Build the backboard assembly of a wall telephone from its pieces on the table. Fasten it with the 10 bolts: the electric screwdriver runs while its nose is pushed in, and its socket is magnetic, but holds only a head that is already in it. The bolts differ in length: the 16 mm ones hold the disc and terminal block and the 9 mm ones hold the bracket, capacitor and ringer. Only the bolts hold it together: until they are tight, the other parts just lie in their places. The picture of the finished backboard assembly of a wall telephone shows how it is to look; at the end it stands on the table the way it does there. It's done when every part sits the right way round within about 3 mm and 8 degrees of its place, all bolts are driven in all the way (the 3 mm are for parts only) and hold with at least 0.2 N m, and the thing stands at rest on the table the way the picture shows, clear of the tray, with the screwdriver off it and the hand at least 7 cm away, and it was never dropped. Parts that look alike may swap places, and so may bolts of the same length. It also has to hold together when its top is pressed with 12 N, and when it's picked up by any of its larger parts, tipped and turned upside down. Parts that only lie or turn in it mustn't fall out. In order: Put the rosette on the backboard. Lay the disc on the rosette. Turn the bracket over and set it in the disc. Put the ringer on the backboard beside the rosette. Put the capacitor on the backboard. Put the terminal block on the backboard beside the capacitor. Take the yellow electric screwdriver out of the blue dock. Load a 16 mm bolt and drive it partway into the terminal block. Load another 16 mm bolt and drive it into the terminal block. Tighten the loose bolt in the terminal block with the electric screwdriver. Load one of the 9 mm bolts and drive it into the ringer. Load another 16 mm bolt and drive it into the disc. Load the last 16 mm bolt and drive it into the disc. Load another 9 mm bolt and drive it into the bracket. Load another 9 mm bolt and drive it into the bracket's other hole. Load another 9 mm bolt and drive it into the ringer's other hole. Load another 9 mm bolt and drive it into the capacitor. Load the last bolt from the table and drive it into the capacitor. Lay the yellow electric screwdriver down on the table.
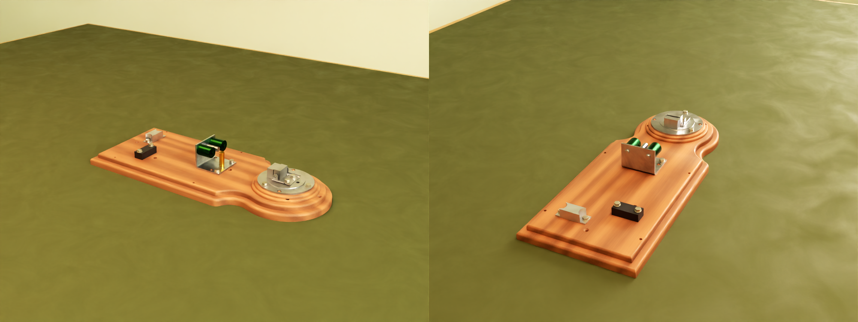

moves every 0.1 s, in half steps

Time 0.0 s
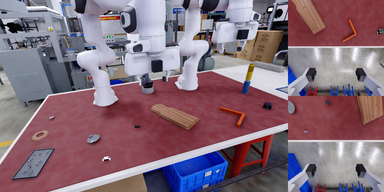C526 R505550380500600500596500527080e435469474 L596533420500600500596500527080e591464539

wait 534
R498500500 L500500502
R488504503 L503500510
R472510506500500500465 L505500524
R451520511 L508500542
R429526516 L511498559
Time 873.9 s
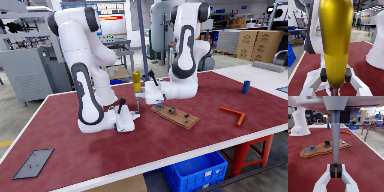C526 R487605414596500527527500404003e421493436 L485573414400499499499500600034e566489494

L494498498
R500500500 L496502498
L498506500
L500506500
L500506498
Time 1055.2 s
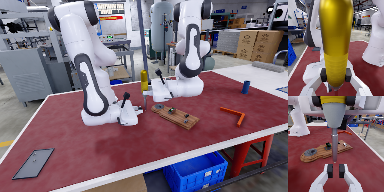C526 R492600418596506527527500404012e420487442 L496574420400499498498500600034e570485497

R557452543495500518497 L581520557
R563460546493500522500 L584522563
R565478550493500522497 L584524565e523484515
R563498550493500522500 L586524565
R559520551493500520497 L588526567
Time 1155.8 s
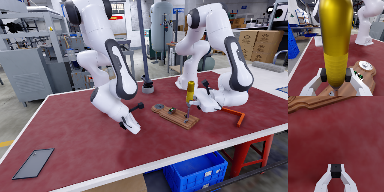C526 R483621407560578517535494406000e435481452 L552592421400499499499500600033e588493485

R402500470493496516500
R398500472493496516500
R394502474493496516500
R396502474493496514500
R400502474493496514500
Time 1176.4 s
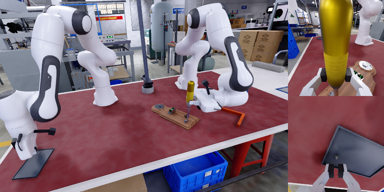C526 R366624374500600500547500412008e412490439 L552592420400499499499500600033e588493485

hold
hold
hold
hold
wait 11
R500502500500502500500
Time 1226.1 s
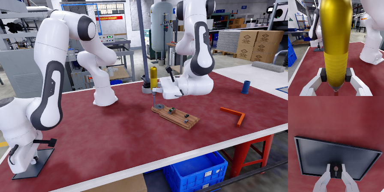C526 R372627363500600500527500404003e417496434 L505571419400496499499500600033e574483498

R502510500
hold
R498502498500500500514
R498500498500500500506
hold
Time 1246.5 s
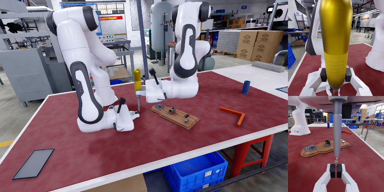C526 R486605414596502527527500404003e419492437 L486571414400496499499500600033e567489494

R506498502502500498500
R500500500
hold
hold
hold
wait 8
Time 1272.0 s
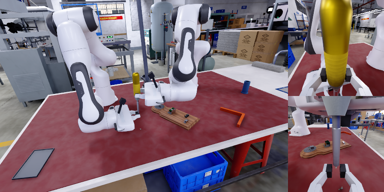C526 R487605414596500527527500404015e419492437 L484575414400496499499499600033e567491492

hold
L504498502
R500500502 L512496503
R501498510500500502500 L526494504
R503496522498500506497 L542494506
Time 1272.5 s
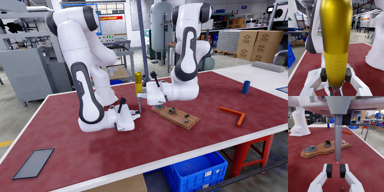C526 R487605415596501527527501404015e419492437 L488574415400495499499499600033e568490493

R506492538497500510509 L560496505
R511490547495500514500 L574502506
R521492551495500518500 L582510503
R535494548495498520497 L588516501e522498493
R548500535493498522496 L596520500
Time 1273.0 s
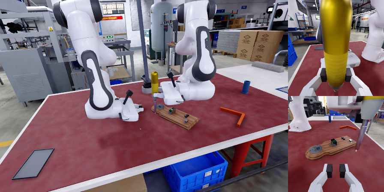C526 R492604427595516527527501404014e424483447 L509576415400496498498500600033e574487493

R561506518493500522509 L600522500
R578516497493500522497 L602524500
R593524479493500522500 L598526502
R610532462493500522497 L598524502
R621538449493500520500 L594524501
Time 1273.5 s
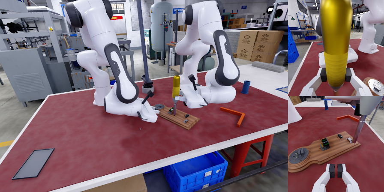C526 R513609424590534526527500404005e436483449 L532582416400496499499500600033e583489489

R621544443493500518500 L582528501
R607544444495502516500 L562532502e515524477
R580540455495502512500 L538534500
R550534471496502508500 L518532499
R525524487 L506524500
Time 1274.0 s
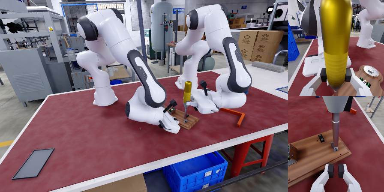C526 R537619413585546525528501404009e449496441 L547590416400495499499499600033e587495484

R510514493 L502518500
R502506498498502500500 L500510498
hold
L500500498
hold
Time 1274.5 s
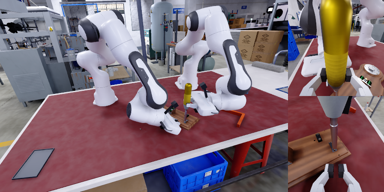C526 R539621412585547524527500404009e450498441 L547593416400495499499499600033e587497482

hold
hold
hold
hold
hold
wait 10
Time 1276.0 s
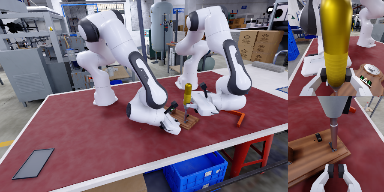C526 R538621412585547524527500404009e450498441 L547593416400495499499499600033e587497482

hold
hold
hold
hold
hold
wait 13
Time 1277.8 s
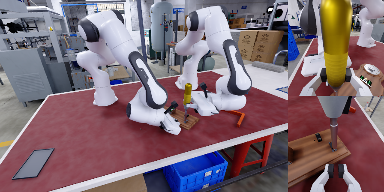C526 R538621412585547524527500404009e450498441 L547593416400495499499499600033e587497482

hold
hold
hold
hold
hold
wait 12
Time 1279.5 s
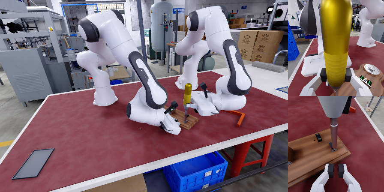C526 R538621412585547524527500404009e450498441 L547593416400495499499499600033e587497482

hold
L498500500
hold
L498502500498500500500
hold
L500502500
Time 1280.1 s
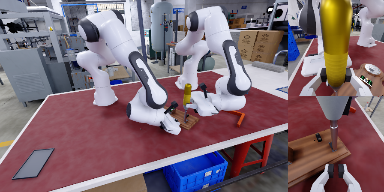C526 R538621412585547524527500404009e450498441 L547593416400495499499500600033e587497482

L500502500
L500504500
hold
L500502500
hold
L500502500
hold
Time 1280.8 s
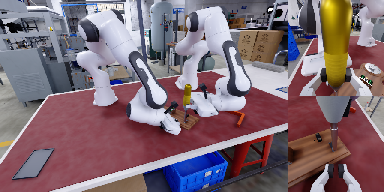C526 R538621412585547524527500404009e450498441 L547594416400495499499500600033e587498482

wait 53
L500500500
L500500498
hold
L500502500
L500504500
L500506500
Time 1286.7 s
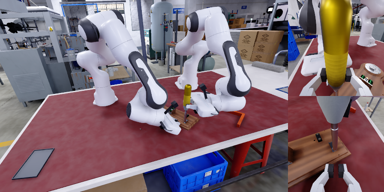C526 R538621412585547524527500404009e450498441 L547594415400495499499500600033e587498481

L500506500
L500506500
L500506500
L500506500
L500506500
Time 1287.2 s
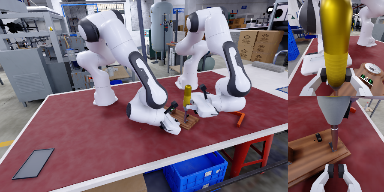C526 R538621412585547524527500404009e450498441 L547595415400496499499500600033e587498481

hold
L500506500
hold
hold
hold
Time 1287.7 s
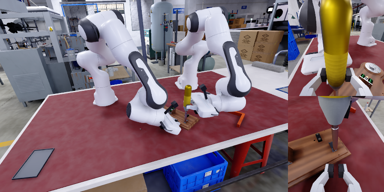C526 R538621412585547524527500404009e450498441 L547595415400496499499500600033e587498481

hold
hold
hold
hold
hold
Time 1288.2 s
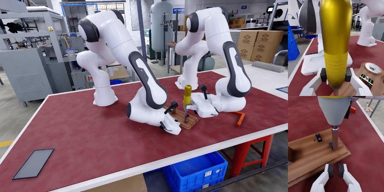C526 R538621412585547524527500404009e450498441 L547595415400496499499500600033e587498481

L498506502500500500500
hold
hold
hold
hold
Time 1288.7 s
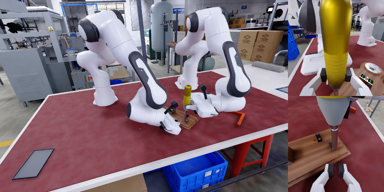C526 R538621412585547524527500404009e450498441 L547595416400496499499500600033e587498481

hold
hold
hold
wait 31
L500504500
hold
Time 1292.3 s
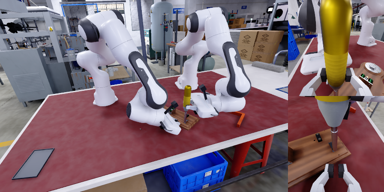C526 R538621412585547524527500404009e450498441 L547596416400496499499500600033e587498481

hold
L498504500
hold
hold
L500504500
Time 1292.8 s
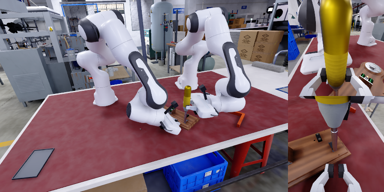C526 R538621412585547524527500404009e450498441 L547596416400496499499500600033e587499481

hold
hold
hold
hold
hold
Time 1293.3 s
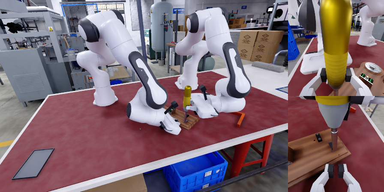C526 R538621412585547524527500404009e450498441 L547596416400496499499500600033e587499481

hold
hold
hold
hold
hold
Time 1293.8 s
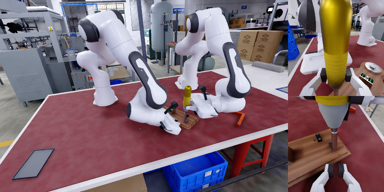C526 R538621412585547524527500404009e450498441 L547596416400496499499500600033e587499481

hold
hold
hold
hold
hold
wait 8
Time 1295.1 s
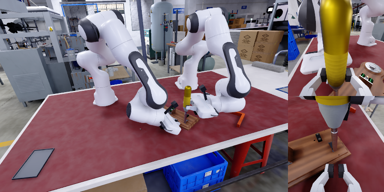C526 R538621412585547524527500404009e450498441 L547596416400496499499500600033e587499481

hold
hold
hold
hold
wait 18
R500502506500496502500
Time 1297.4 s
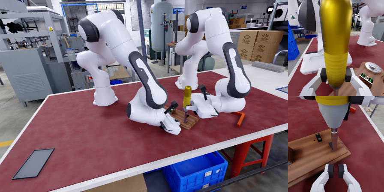C526 R538621412585547524527500404009e450498441 L547596416400496499499500600033e587499481

R499502514498492504500
R500500528496482508500 L500504500
R498498542495474512500
R501500546495472512500 L500506500
R498504542495474510500
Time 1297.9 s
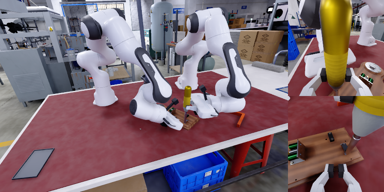C526 R538621420576554536543500410009e453496444 L547596416400496499499500600033e587499481

R498506528496482508500
R501506514498490504500 L498504500
R500506504
R500506502
R500504502 L500502498
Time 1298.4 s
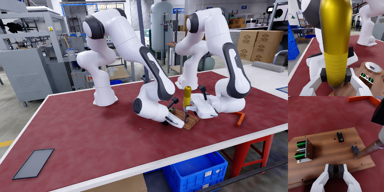C526 R538623424570557542551500414009e454496445 L547597416400496499499500600033e587499481

hold
hold
R500502500 L500504500
hold
R500502500
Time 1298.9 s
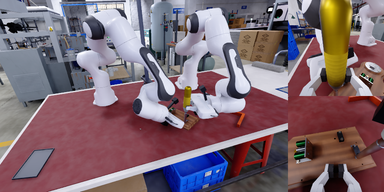C526 R538623424571557542551500414009e454496445 L547597415400496499499499600033e587499480

R500502500 L498502500
R500504500500500502497 L498504500
hold
R500504500500500500500
R498504500500500500506
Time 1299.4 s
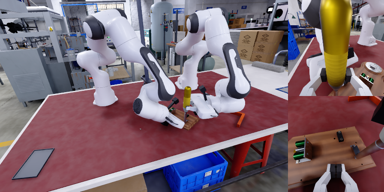C526 R538623424570558542551500414002e454496445 L547597415400496498498499600034e587499481

hold
L500504500
hold
hold
hold
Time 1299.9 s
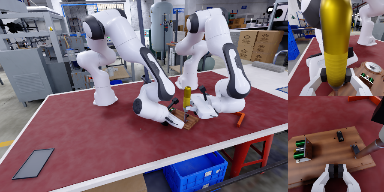C526 R538623424570558542551500414007e454496445 L547597416400496499499500600034e587499480

hold
hold
hold
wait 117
L500502500
L500500500
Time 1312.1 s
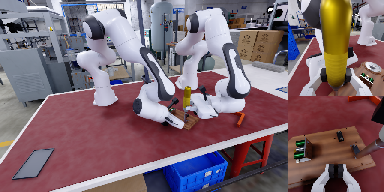C526 R538623424570558542551500414007e454496445 L547597416400496499499500600034e587499480

L500496500
L500492500
L500486500
L500482498
R498500500 L500482498
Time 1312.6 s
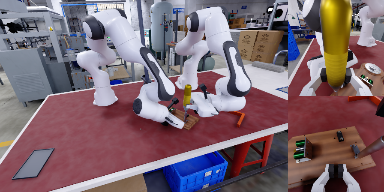C526 R538623424570558542551500414007e454496445 L547594415400496499499500600034e587498481

R492494496 L500490500
R479486491496500504500 L500492500
R457478480489498511500
R434476474481494521500
R414482469472492532500 L498498500
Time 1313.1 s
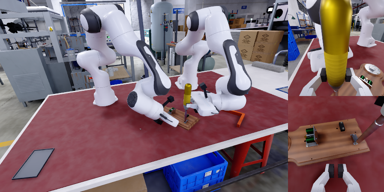C526 R529620420565566538552498415007e451490449 L547593415400496499499500600034e588497482

R404484468466488538500
R396486466464488544500 L500498500
R394488466465486546500
R396490468465486548500
R398490466465486548500
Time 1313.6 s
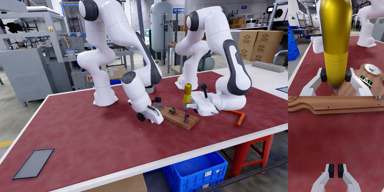C526 R502616411531593519563495423007e448479462 L547593415400496499499500600034e588497482

R404490468469486546500
R416492473472488540500
R441492483482490527500
R465494492489494517500
hold
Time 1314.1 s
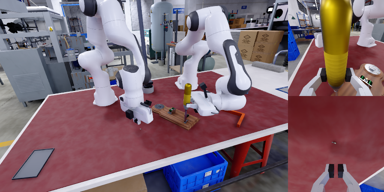C526 R483614406501600500571500430007e447475469 L547593415400496499499500600034e588497482

R496500498
hold
hold
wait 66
R500500500500496500500
R500500500500488500500
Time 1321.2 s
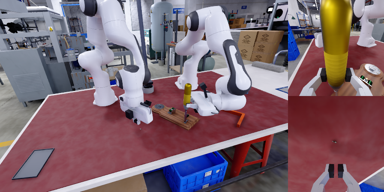C526 R483614405500600500572500431007e447475469 L547593415400496499499500600034e588497482

R500502502500474500500
R500502502500458500500
R502504504500444500500
R502504504498432500500
R502506506500428500500
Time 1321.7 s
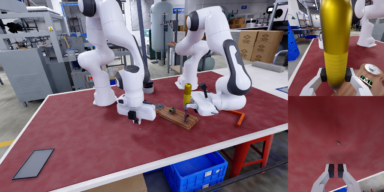C526 R484614406500600500594500467007e446475468 L547593415400496499499500600034e588497482

R500506504500430500500
R500506504500432500500
R502506506500430500500
R502506506500428500500
R502506504500426500500
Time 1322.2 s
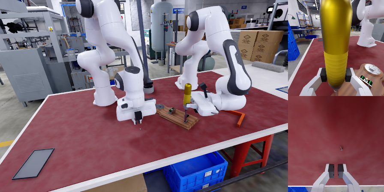C526 R484616408500600500595500533007e444476465 L547593415400496499499500600034e588497482

R502506504500426500500
R502506506500426500500
R500506506500428500500
R500506504500428500500
R500506504500426500500
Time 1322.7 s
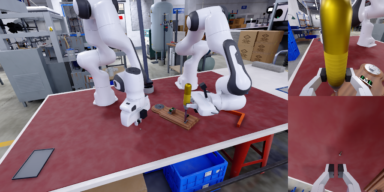C526 R484617409500600500552500586007e442476462 L547593415400496499499500600034e588497482

R502506504500426498500
R502506504500428498500
R502504504500432500500
R502504504500432500500
R500506502500430500500
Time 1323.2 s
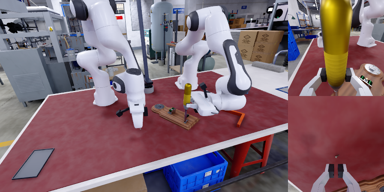C526 R485619410500600500487500599007e439477459 L547593415400496499499500600034e588497482

R500508504500428500500
R500506504500426500500
R502506506502426500500
R500506504502428500500
R500506504500428500500
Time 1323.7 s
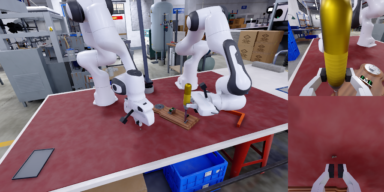C526 R485620411500600500431500573007e436478456 L547593415400496499499500600034e588497482

R500506504500426500500
R502506506500426500500e493504490
R502506506500426500500
R502504504500428500500
R500504502502432500500
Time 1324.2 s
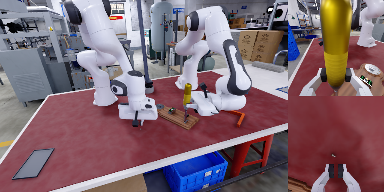C526 R485622412499600500400499505007e433480453 L547593415400496499499500600034e588497482

R502506504502434500500
R502506504500436498500
R500506504500444498500
R500506502500458500500
R500508502500474500500
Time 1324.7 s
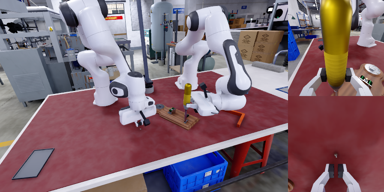C526 R486624413500600500412500452007e430482449 L547593415400496499499500600034e588497482

R502506500500488500500
R500504500
hold
hold
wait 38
R500504500
